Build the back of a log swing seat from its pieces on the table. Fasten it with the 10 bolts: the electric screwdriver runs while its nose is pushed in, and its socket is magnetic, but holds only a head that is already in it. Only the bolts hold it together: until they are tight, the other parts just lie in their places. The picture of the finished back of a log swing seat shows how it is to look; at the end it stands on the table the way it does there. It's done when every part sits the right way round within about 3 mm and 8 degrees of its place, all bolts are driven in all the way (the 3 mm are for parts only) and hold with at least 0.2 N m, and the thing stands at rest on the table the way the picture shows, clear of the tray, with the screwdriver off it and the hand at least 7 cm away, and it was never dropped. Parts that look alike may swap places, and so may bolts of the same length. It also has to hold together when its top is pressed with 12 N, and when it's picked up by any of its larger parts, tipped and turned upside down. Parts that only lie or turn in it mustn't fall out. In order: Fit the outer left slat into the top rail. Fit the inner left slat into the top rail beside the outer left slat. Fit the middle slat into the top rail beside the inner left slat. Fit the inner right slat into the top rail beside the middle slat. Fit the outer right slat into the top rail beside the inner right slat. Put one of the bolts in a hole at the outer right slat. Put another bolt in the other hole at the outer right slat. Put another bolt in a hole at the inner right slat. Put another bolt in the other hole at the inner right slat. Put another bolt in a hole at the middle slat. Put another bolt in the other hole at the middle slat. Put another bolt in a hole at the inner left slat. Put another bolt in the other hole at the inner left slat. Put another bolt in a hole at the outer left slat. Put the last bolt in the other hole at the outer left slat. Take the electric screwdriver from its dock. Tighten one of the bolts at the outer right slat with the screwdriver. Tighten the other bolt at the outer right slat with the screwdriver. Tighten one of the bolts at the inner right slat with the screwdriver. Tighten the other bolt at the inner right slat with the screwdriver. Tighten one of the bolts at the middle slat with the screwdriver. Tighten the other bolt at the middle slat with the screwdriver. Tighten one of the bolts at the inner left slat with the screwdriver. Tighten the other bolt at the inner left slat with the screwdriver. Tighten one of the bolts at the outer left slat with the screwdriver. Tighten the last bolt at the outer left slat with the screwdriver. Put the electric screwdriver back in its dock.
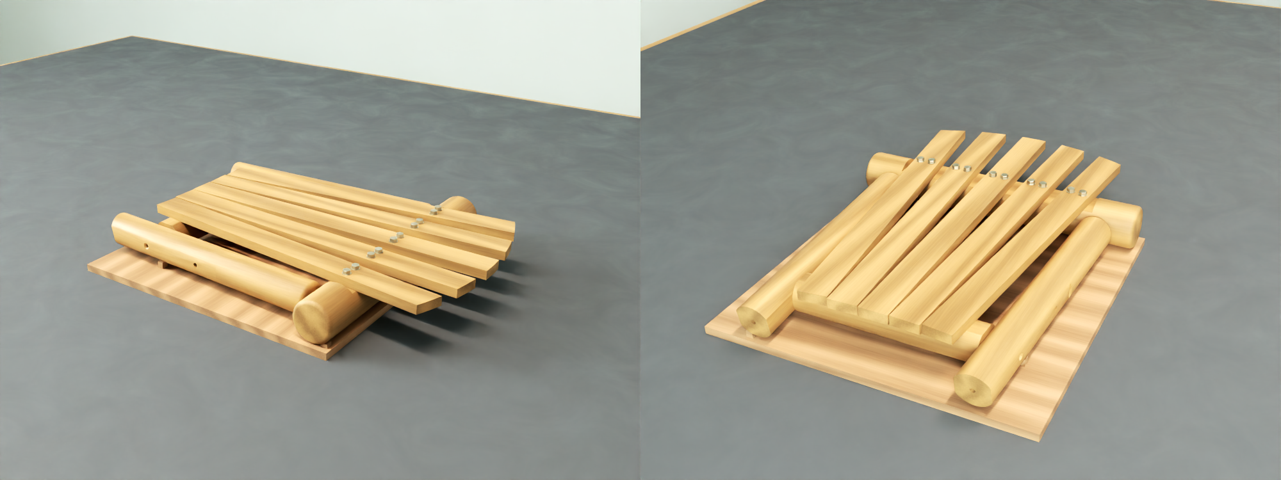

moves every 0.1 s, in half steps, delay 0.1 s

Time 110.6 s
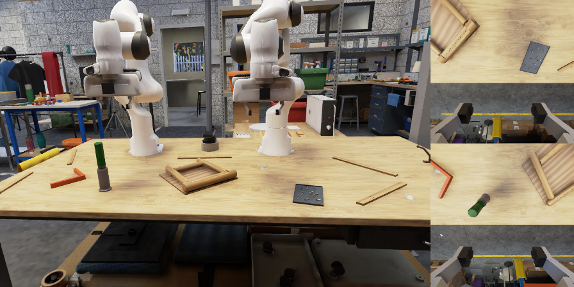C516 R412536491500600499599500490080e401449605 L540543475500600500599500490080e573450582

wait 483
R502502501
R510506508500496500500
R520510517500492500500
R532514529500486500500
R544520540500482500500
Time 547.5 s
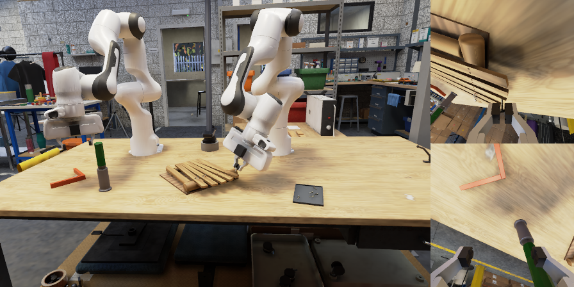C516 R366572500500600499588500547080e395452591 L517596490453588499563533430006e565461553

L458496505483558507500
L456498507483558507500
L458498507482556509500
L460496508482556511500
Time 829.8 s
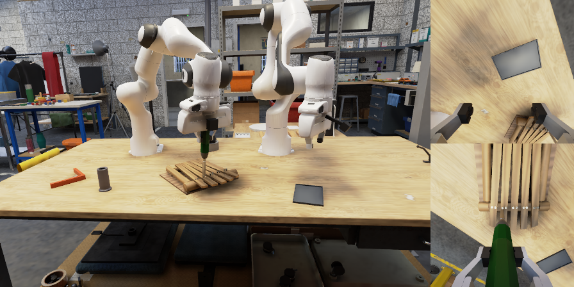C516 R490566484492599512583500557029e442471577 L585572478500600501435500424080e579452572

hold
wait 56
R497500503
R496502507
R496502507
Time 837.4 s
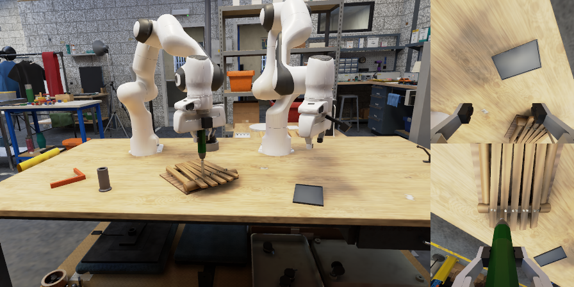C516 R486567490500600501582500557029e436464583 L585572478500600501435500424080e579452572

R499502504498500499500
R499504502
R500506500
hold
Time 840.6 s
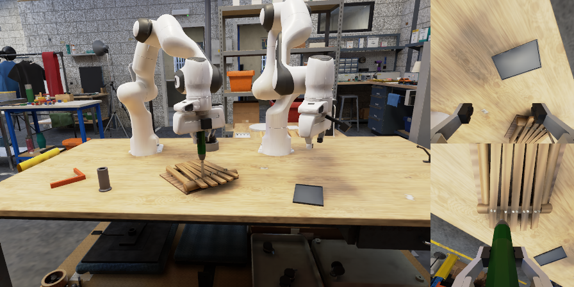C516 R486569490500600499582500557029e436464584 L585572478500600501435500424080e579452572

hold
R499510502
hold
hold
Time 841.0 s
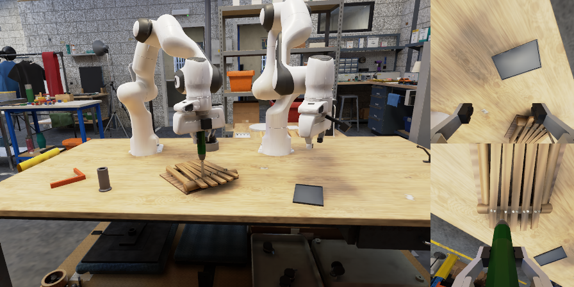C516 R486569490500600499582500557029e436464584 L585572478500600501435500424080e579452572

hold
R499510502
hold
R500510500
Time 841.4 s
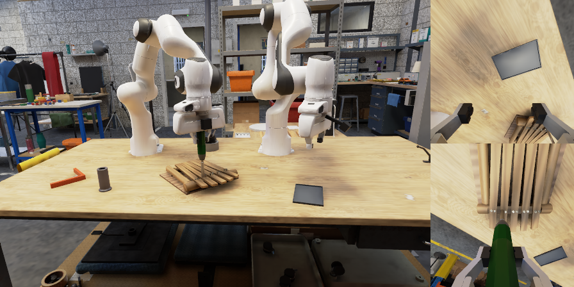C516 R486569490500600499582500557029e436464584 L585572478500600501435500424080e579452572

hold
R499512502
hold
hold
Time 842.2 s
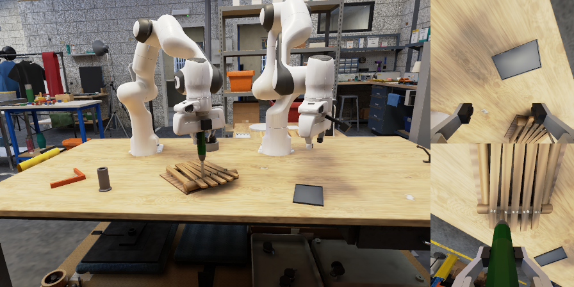C516 R486569490500600499582500557029e436464584 L585572478500600501435500424080e579452572

R500510500
hold
hold
R499510502
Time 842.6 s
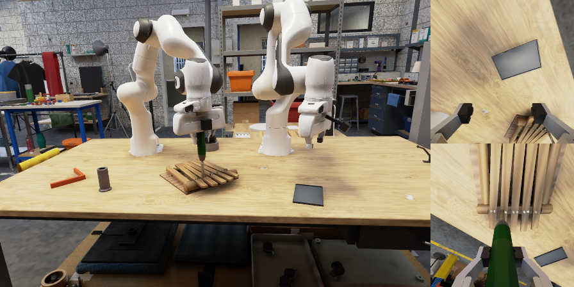C516 R486569490500600499582500557029e436464584 L585572478500600501435500424080e579452572

hold
hold
hold
hold
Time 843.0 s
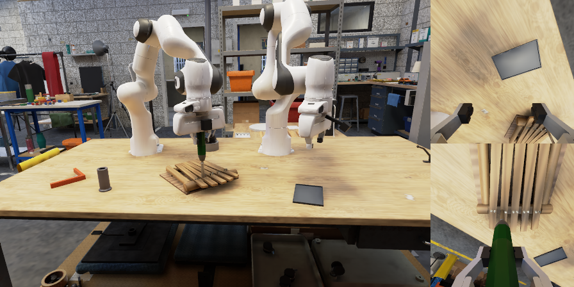C516 R486570490500600499582500557029e436464584 L585572478500600501435500424080e579452572

hold
hold
hold
hold
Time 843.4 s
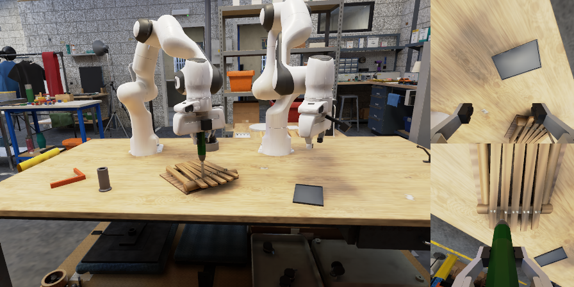C516 R486570490500600499582500557029e436464584 L585572478500600501435500424080e579452572

hold
hold
hold
hold
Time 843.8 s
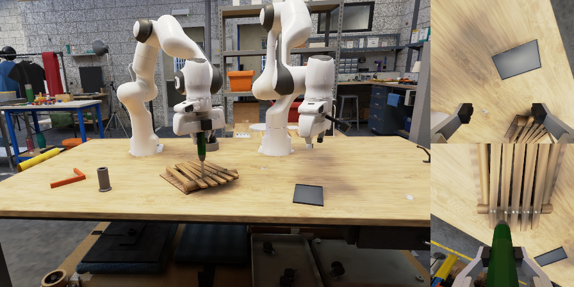C516 R486570490500600499582500557029e436464584 L585572478500600501435500424080e579452572

hold
hold
hold
hold
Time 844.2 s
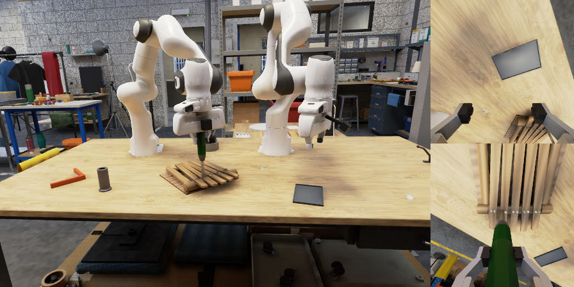C516 R486570490500600499582500557029e436464584 L585572478500600501435500424080e579452572

hold
hold
hold
hold
R499502502
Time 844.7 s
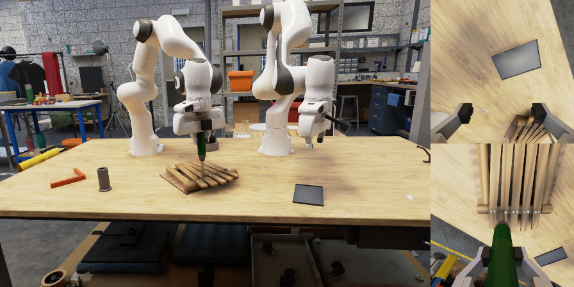C516 R486570490500600499582500557029e436464584 L585572478500600501435500424080e579452572

R500496500
R500494500
R500494500
hold
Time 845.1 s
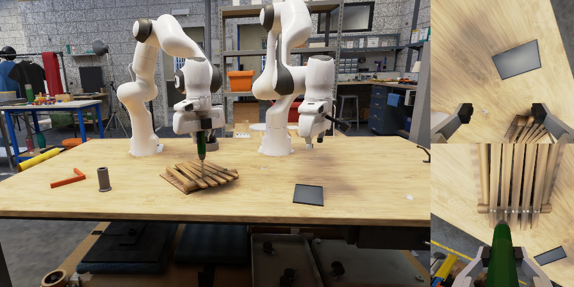C516 R486569490501600499582500557029e436463584 L585572478500600501435500424080e579452572

R500492500
R500492500500490500500
R500494500500480500500
R500498500500484500500
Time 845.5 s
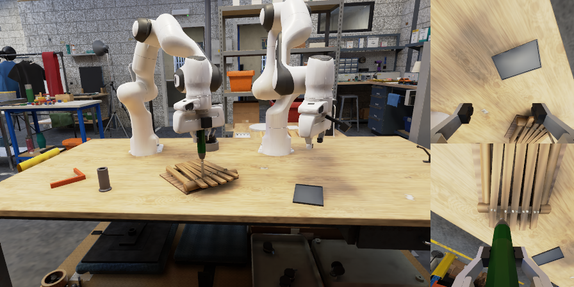C516 R486568490501600499579500561029e435463584 L585572478500600501435500424080e579452572

hold
hold
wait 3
R500496500
R501494498
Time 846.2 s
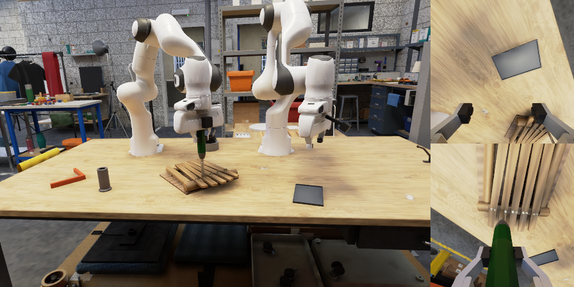C516 R486568490501600499577500564029e435463584 L585572478500600501435500424080e579452572

R505490497502502501500
R511490493507504504500
R519492487510508508500
R525496483513510511500
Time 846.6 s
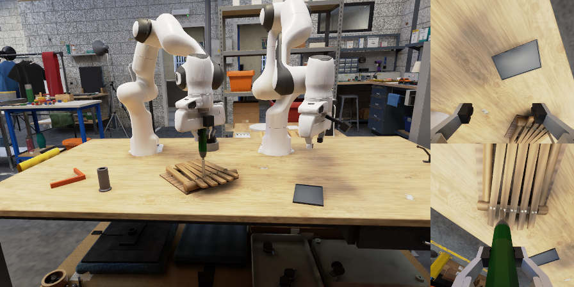C516 R487566489499600502578500563029e436464583 L585572478500600501435500424080e579452572

R525498481513510511500e539538477
R520500483510508508500
R512500489507506504500
R506500496
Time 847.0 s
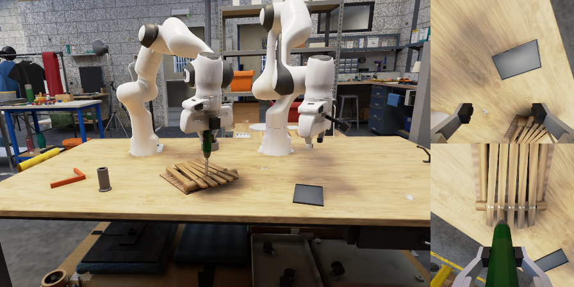C516 R492566485492599511582500557029e443471579 L585572478500600501435500424080e579452572

hold
hold
hold
hold
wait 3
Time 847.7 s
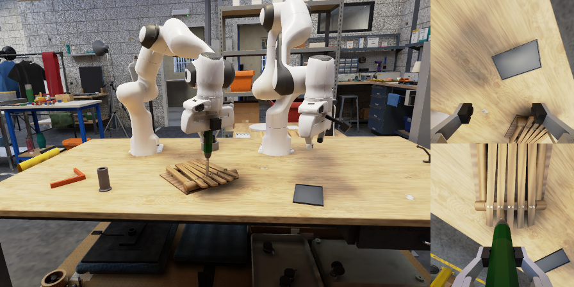C516 R492566485492599512583500556029e444472578 L585572478500600501435500424080e579452572

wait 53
R497500503
R494502506
R496504507
R499502504
R499500502
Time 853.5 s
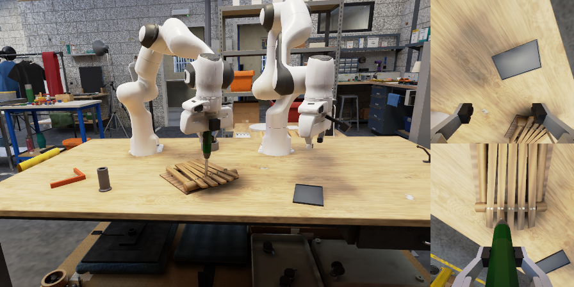C516 R491567486492599512583500556029e443471578 L585572478500600501435500424080e579452572

R497500501
hold
R499500504
R499502504
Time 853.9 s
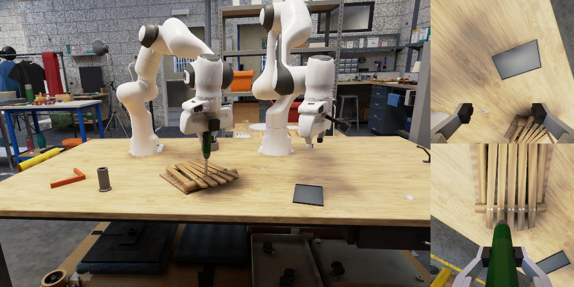C516 R491567486492599512583500556029e443471578 L585572478500600501435500424080e579452572

R499502504
R497502503498500499500
R496502507495500496500
R493500508493500496500
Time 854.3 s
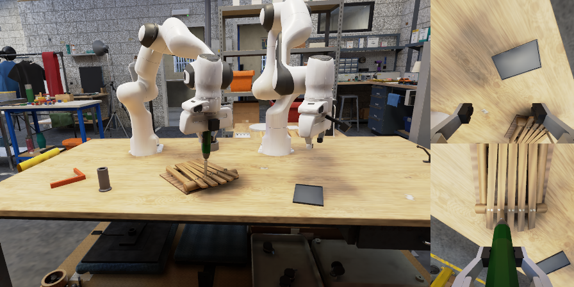C516 R491567487492599511583500556029e442470579 L585572478500600501435500424080e579452572

R492500510491500495500
R492502512492500493500
R492502512492500493500
R494500513491500495500
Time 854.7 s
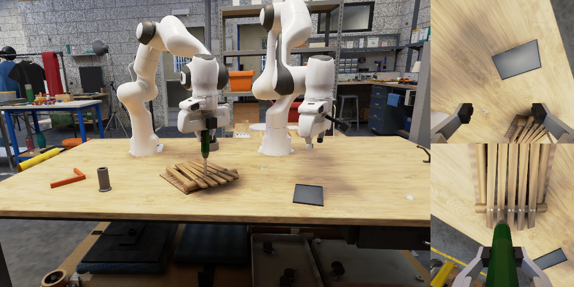C516 R489567489497600505583500556029e439466582 L585572478500600501435500424080e579452572

R494500511493500496500
R495500509495500496500
R496502505
R499504502
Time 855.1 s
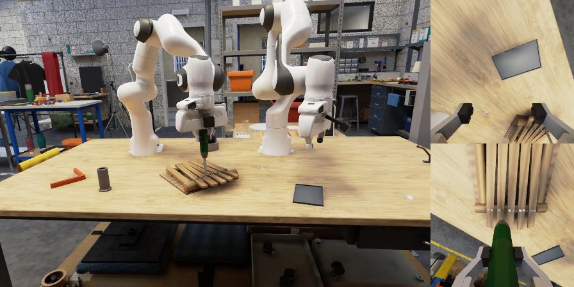C516 R488567491500600499583500556029e436463585 L585572478500600501435500424080e579452572

hold
R500506500
hold
R500506500500500500500
hold
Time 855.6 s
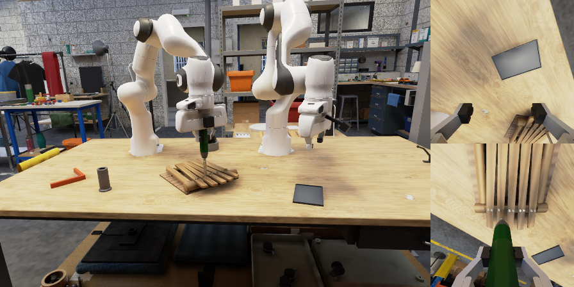C516 R488568492501600499583500556029e436463585 L585572478500600501435500424080e579452572

hold
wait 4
R498508499
hold
R500510500
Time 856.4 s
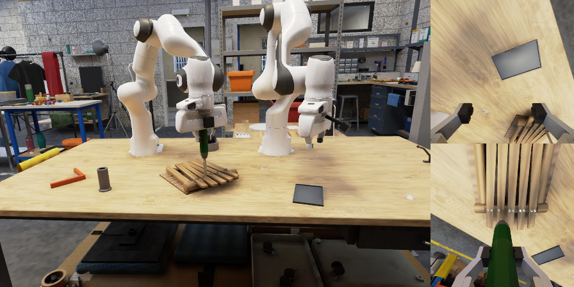C516 R488568491501600499583500556029e436463585 L585572478500600501435500424080e579452572

hold
R499510502
hold
hold
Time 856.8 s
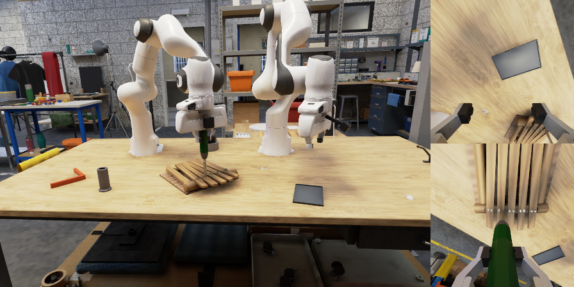C516 R488568492501600499583500556029e436463585 L585572478500600501435500424080e579452572

hold
R499510502
hold
R500510500
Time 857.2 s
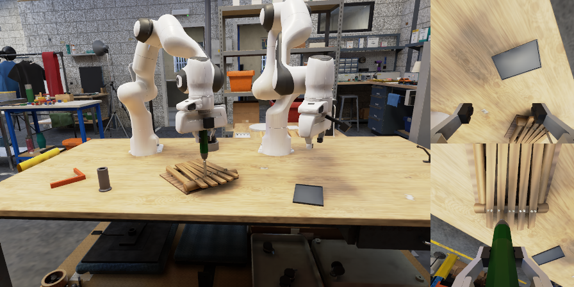C516 R488568492501600499583500556029e436463585 L585572478500600501435500424080e579452572

hold
hold
hold
hold
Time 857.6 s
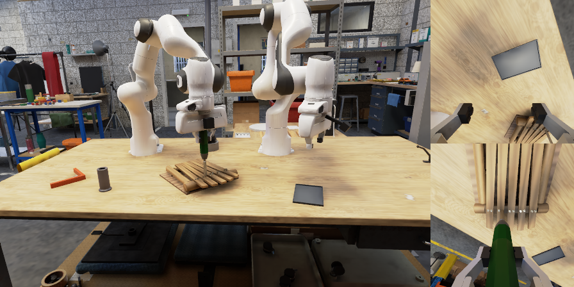C516 R488569491501600499583500556029e437464585 L585572478500600501435500424080e579452572

R499510502
hold
hold
hold
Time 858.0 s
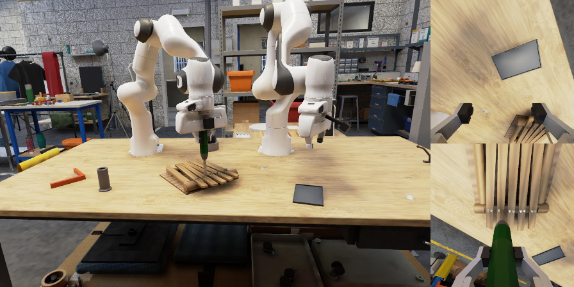C516 R488569492501600499583500556029e437464585 L585572478500600501435500424080e579452572

R500510500
hold
hold
R499510502
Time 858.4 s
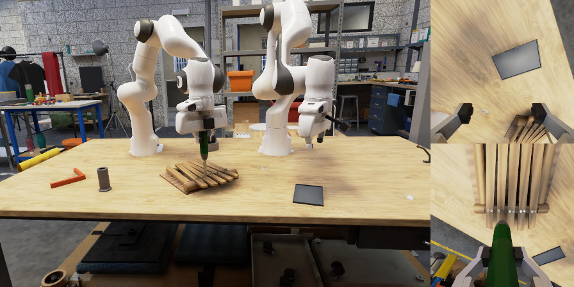C516 R488569491500600499583500556029e437464585 L585572478500600501435500424080e579452572

hold
R500512500
hold
hold
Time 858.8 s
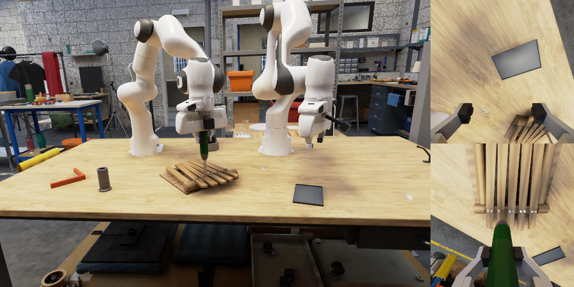C516 R488569491500600499583500556029e437464585 L585572478500600501435500424080e579452572

hold
R499512502
hold
R500512500
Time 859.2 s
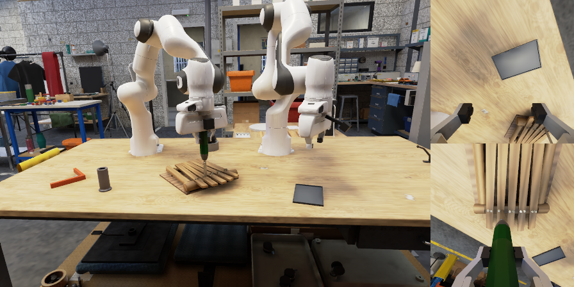C516 R488569491500600499583500556029e437464584 L585572478500600501435500424080e579452572

hold
hold
hold
hold
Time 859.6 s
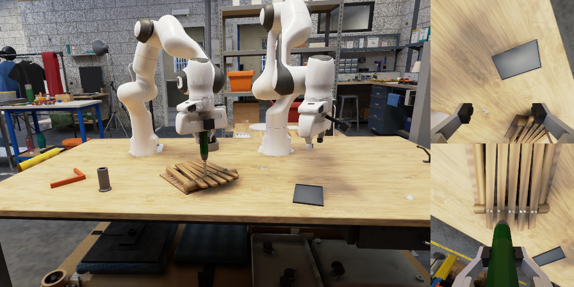C516 R488569491500600499583500556029e437464584 L585572478500600501435500424080e579452572

hold
hold
hold
hold
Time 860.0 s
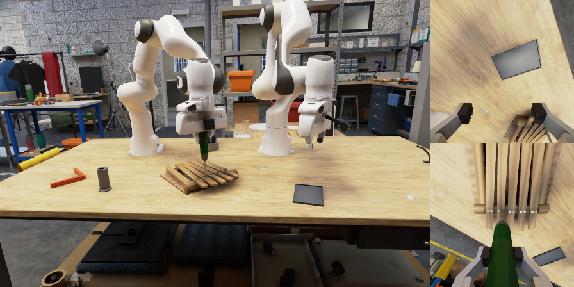C516 R488570491500600499583500556029e437464584 L585572478500600501435500424080e579452572

hold
hold
hold
R499510502
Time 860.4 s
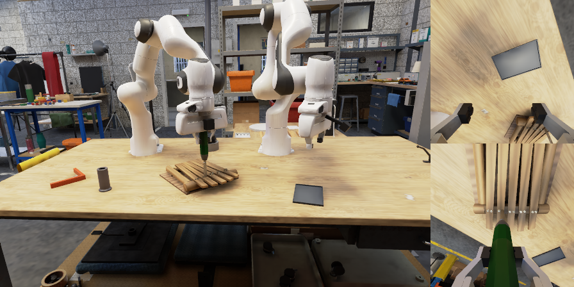C516 R488570491500600499582500557029e437464584 L585572478500600501435500424080e579452572

hold
hold
hold
hold
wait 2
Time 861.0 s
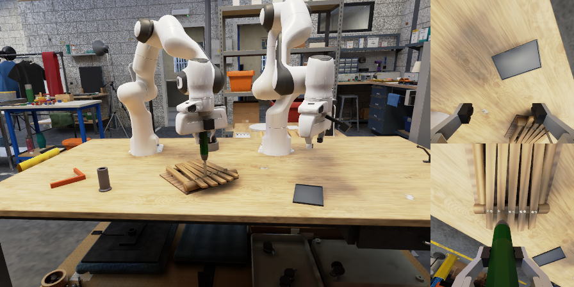C516 R488570491500600499583500556029e437464584 L585572478500600501435500424080e579452572

hold
hold
hold
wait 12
R499506502
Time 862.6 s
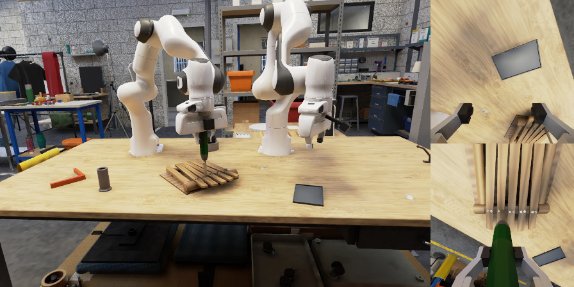C516 R488570491500600499583500556029e437464584 L585572478500600501435500424080e579452572

R499498502
R497494501
R498494499
R500494500
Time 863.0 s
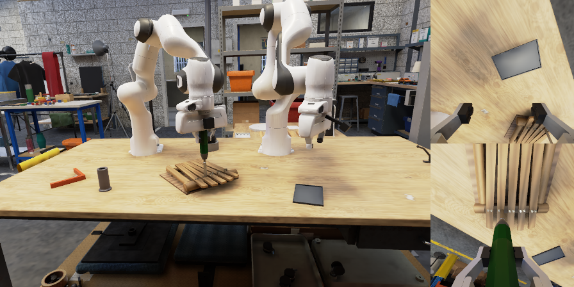C516 R488569492501600499583500556029e436463585 L585572478500600501435500424080e579452572

hold
R502492501500494500500
R501492498502482501500
R501494498502480501500
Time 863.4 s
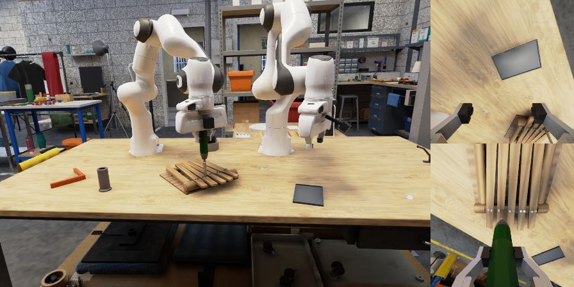C516 R488568492501600498582500558029e436463585 L585572478500600501435500424080e579452572

hold
hold
hold
hold
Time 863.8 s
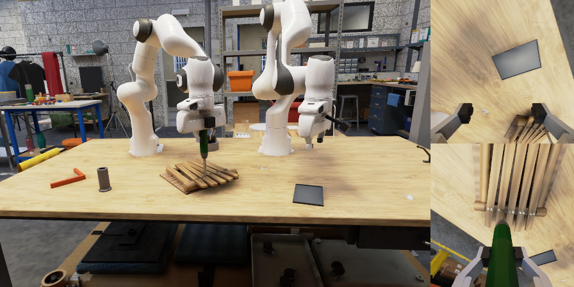C516 R488568491500600499576500565029e436463584 L585572478500600501435500424080e579452572

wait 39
R500496500
R502492501
R507488498502502501500
R516488495507506504500
R526492492512510508500
